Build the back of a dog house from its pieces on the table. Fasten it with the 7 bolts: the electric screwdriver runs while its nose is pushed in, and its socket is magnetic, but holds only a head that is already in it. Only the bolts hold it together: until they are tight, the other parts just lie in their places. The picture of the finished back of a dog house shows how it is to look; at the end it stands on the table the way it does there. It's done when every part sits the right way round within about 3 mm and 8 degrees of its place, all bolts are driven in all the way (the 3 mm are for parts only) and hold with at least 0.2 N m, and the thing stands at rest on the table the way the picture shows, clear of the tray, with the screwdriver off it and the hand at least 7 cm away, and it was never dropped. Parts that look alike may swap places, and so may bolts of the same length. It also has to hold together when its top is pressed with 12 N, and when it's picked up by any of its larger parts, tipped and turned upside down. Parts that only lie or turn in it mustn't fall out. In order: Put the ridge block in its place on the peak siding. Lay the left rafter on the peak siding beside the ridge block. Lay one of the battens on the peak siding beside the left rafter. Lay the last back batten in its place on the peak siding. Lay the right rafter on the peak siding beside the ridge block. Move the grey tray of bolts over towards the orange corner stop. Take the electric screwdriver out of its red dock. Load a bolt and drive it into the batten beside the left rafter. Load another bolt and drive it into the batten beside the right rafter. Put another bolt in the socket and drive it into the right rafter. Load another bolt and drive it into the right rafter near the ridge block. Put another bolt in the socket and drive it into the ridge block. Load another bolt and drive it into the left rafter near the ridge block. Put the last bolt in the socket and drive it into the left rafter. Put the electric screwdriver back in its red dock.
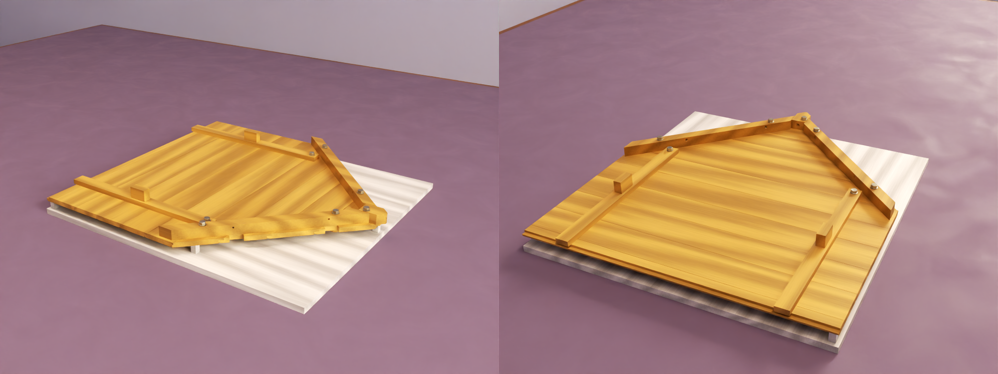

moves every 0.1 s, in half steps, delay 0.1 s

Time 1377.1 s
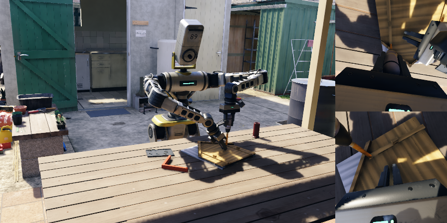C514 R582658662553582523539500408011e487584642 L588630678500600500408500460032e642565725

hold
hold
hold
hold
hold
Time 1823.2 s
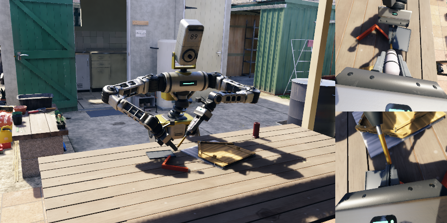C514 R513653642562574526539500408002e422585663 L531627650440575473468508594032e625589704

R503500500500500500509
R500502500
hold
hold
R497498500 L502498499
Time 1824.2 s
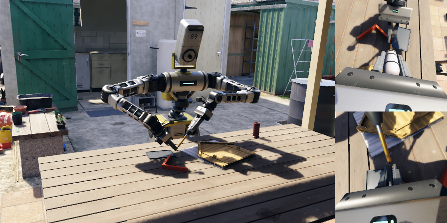C514 R512651641562574526539500408011e421584664 L532626651440575474468507594032e626589705

R517488507500500503500 L529486509504482495500
R542492517 L536488513506472488500
R567498526498500504500 L548490520511460485500e518460512
R584504531498500504500e551502454 L558492527513450484500
R590504534498500504500 L568492530516444484500
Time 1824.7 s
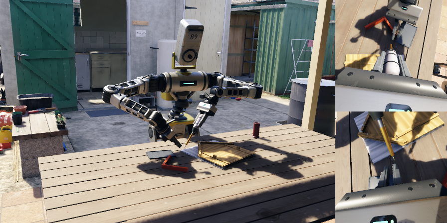C514 R520649645560576526539500408011e425584660 L541623654453581466448505585032e630582708

R590502534498500504500 L572490532521442485500
R589504535498500504500 L574490536522442487500
R588506538 L577490539524442488500
R589506540500500503500 L581488541525440490500e519468526
R591506538498500504500 L582486543524440493500
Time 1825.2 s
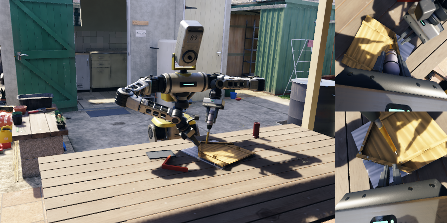C514 R545650655557578525540500408011e445585647 L561620664485593466412503547032e635573713

R591504536498502504500 L578488545525442497500
R590504534498502504500 L572490547526442499500
R582508530498500504500 L563492544526442501500
R568514527498500504500e582502498 L554494538525444504500
R548520520 L542500532522452507500
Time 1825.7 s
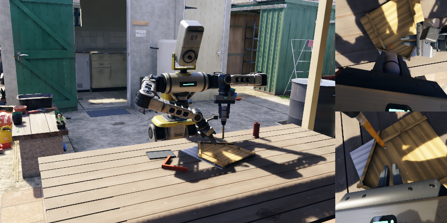C514 R570652665554581524540501408011e472585641 L582617676502599485400500492032e641569723

R527522510 L532510524516462506500
R511522505 L520516515512474504500
R501518502 L510516507507486503500
R498514501 L502512503503494500500
L501506502
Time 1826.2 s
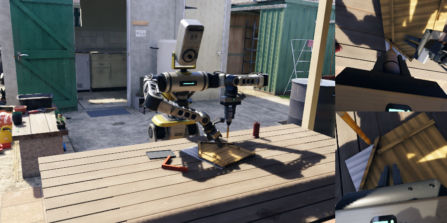C514 R577658668553582523539500408011e481588642 L589620682499600500408499461032e644570729

R499504498 L500502500
hold
hold
hold
hold
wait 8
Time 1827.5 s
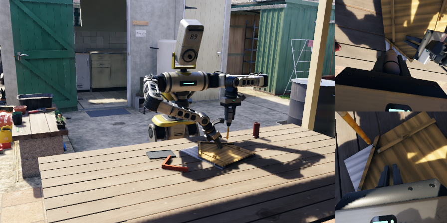C514 R577658668553581523539500408011e481588642 L590621682500600500408500460032e644571729

hold
hold
hold
hold
hold
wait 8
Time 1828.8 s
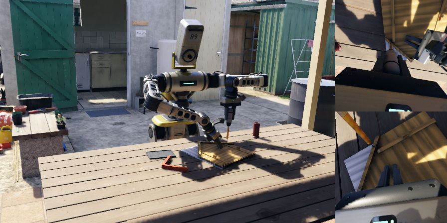C514 R577658668553581523539500408011e481588642 L590621682500600500408500460032e644571729

hold
hold
hold
hold
hold
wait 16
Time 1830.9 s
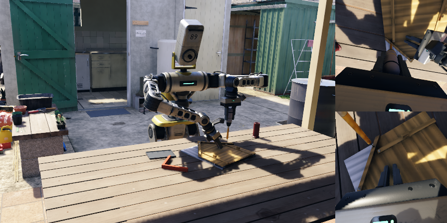C514 R577658668553581523539500408011e481588642 L590621682500600500408500460032e644571729

hold
hold
hold
hold
hold
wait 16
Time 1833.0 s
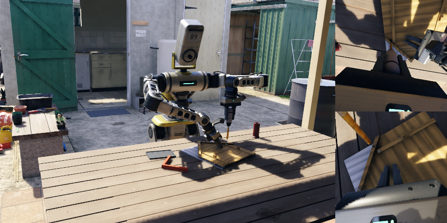C514 R577658668553581523539500408011e481588642 L590621682500600500408500460032e644571729

hold
hold
hold
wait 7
L502502499
L503506500
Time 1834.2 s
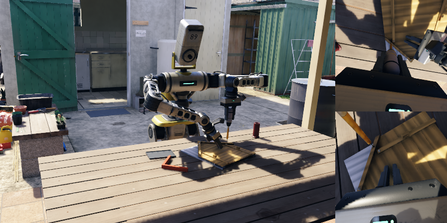C514 R577658668553581523539500408011e481588642 L590621682500600500408500460032e644571729

L503508500
L503506500
L501504502
hold
L500502500
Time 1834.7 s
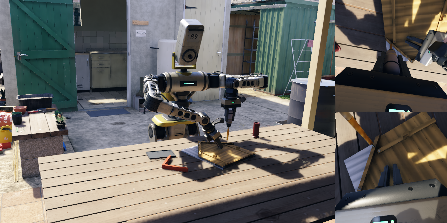C514 R577658668553581523539500408011e481588642 L590623682500600500408500460032e645572730

L499502498
L499504498
L500504500
L500504500
hold
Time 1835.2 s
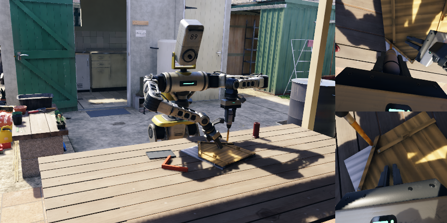C514 R577658668553581523539500408011e481588642 L590624682500600500408500460032e645572729

hold
L500498500
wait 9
L500500500
L500502500
L501506502
L500508500
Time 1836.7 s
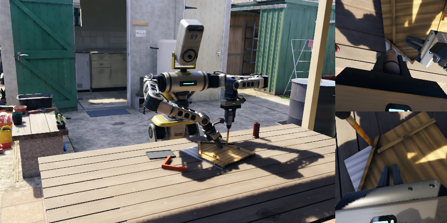C514 R577658668553581523539500408011e481588642 L590625682500600500408500460032e645573729

L500510500
L502512499
L502512499
hold
L499510498
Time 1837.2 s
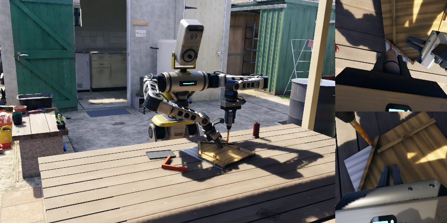C514 R577658668553581523539500408011e481588642 L590626682500600500408500460032e645573729

hold
hold
L498508501
L502508503
hold
